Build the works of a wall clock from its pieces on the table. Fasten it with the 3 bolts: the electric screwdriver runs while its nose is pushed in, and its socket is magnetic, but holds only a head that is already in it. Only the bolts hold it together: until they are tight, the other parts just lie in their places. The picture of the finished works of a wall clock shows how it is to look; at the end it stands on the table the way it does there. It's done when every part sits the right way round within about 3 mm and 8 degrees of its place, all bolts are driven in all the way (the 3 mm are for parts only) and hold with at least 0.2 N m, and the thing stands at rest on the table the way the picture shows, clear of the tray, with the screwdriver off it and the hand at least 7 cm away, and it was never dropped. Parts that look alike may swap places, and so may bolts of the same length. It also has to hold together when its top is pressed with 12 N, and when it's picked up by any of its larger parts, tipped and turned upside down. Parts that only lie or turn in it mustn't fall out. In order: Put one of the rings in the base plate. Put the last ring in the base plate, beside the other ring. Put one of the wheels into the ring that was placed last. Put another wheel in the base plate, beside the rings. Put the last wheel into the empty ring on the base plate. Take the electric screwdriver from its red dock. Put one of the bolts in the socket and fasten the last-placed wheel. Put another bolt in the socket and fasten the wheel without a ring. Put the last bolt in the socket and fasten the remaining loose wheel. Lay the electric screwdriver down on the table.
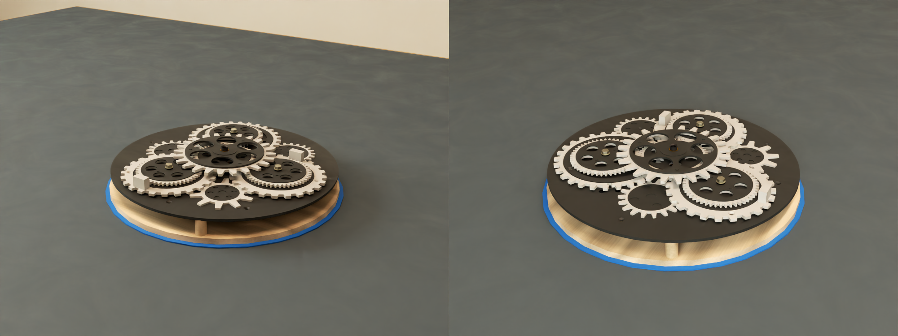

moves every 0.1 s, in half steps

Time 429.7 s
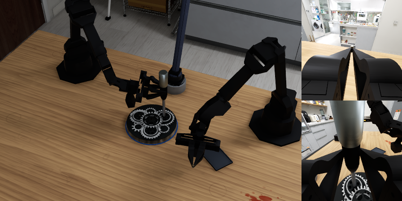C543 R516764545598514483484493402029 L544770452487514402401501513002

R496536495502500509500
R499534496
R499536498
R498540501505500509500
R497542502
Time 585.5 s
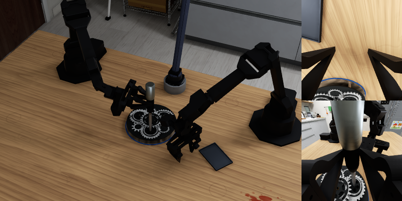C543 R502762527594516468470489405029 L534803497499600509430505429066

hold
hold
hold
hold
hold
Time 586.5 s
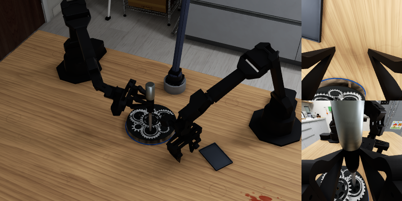C543 R502762527594516468470489405029 L534803497499600509430505429066

hold
hold
hold
hold
hold
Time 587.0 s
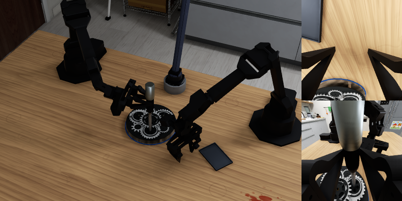C543 R502762527593516468470489405029 L534803497499600509430505429066

hold
hold
hold
hold
hold
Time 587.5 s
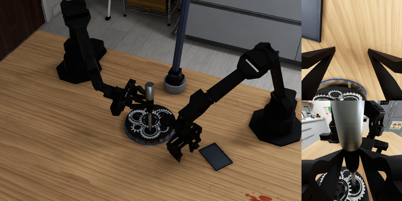C543 R501761527593516468469489405029 L534803497499600509430505429066

hold
hold
hold
hold
hold
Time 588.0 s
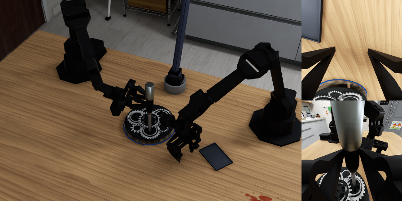C543 R501761527593516468469489405029 L534803497499600509430505429066

hold
hold
hold
hold
hold
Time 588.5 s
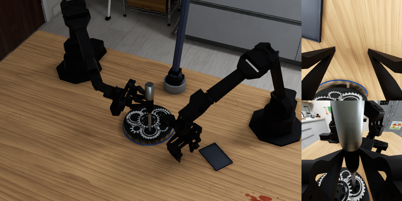C543 R501761527593516468469489405029 L534803497499600509430505429066

hold
hold
hold
hold
hold
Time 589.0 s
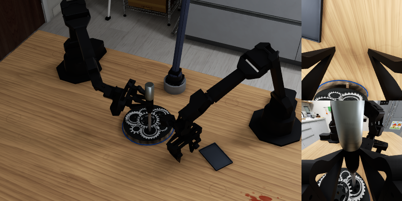C543 R501761527593516468469489405029 L534803497499600509430505429066

hold
hold
hold
hold
hold
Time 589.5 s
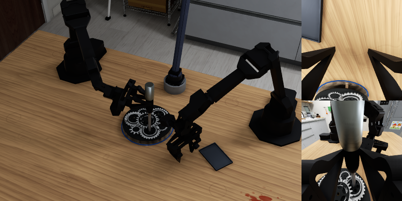C543 R501761527593516468469489405029 L534803497499600509430505429066

hold
hold
hold
hold
hold
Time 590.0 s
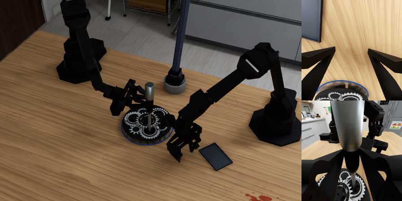C543 R501761527593516468469489405029 L534803497499600509430505429066

hold
hold
hold
hold
hold
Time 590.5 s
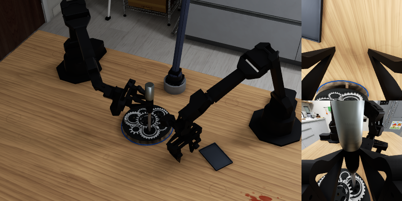C543 R501761527593516468469489405029 L534803497499600509430505429066

hold
hold
hold
hold
hold
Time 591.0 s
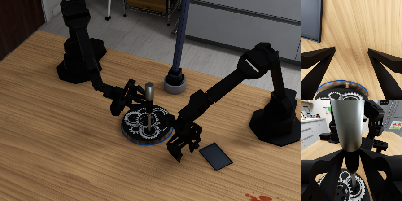C543 R501761527593516468469489405029 L534803497499600509430505429066

hold
hold
hold
hold
hold
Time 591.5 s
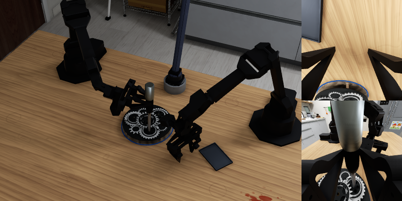C543 R501761527593516468469489405029 L534803497499600509430505429066

hold
hold
hold
hold
hold
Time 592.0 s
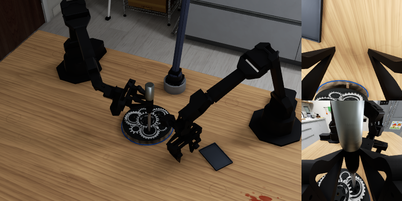C543 R501761527593516468469489405029 L534803497499600509430505429066

hold
hold
hold
hold
hold
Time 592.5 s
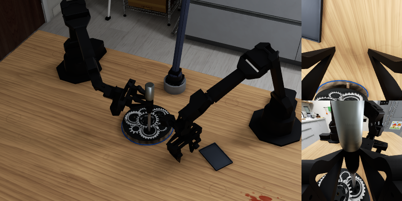C543 R501761527593516468469489405029 L534803497499600509430505429066

hold
hold
hold
hold
hold
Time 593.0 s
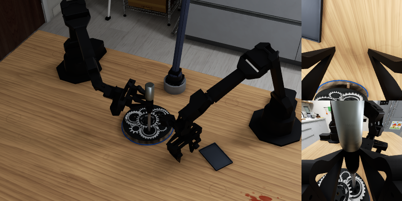C543 R501761527593516468469489405029 L534803497499600509430505429066

hold
hold
hold
hold
hold
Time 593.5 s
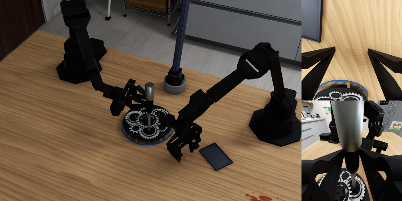C543 R501761527593516468469489406029 L534803497499600509430505429066

hold
hold
hold
hold
hold
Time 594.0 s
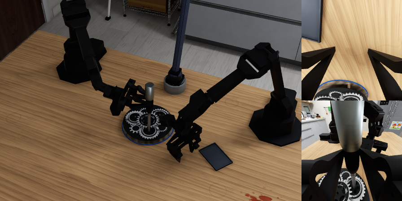C543 R501761527593515468469489406029 L534803497499600509430505429066

hold
hold
hold
hold
hold
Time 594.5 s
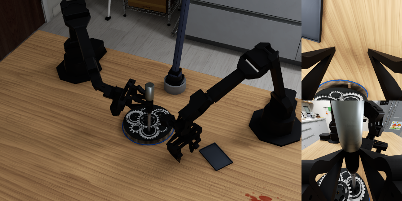C543 R501761527593515468469489406029 L534803497499600509430505429066

hold
hold
hold
hold
hold
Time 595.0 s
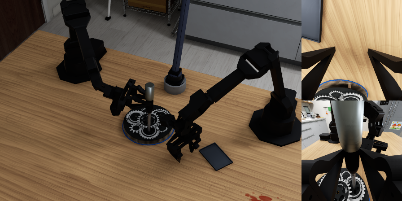C543 R501761527593515468469489406029 L534803497499600509430505429066

hold
hold
hold
hold
hold
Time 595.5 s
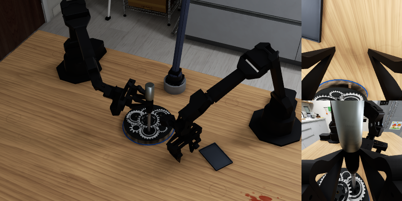C543 R501761527593515468469489406029 L534803497499600509430506429066

hold
hold
hold
hold
hold
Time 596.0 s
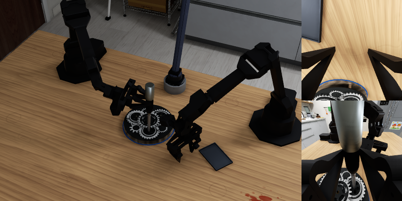C543 R501761527593515468469489406029 L534803497499600509430506429066

hold
hold
hold
hold
hold
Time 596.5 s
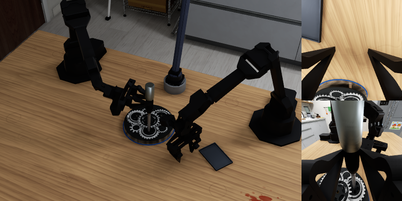C543 R501761527593515468469488406029 L534803497499600509430506429066

hold
hold
hold
hold
hold
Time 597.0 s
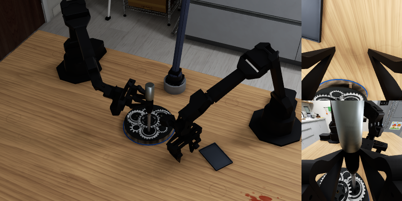C543 R501761527593515468469489406029 L534803497499600509430506429066

hold
hold
hold
hold
hold
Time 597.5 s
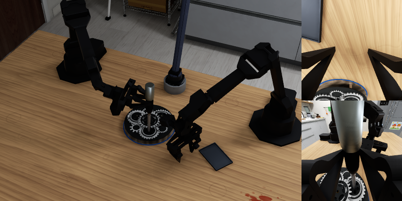C543 R501761527593515468469488406029 L534803497499600509430506429066

hold
hold
hold
hold
hold
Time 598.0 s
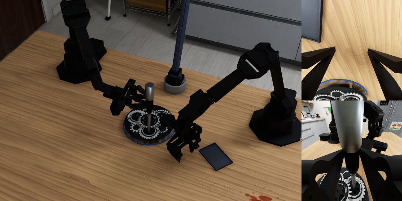C543 R501761527593515468469488406029 L534803497499600509430506429066

hold
hold
hold
hold
hold
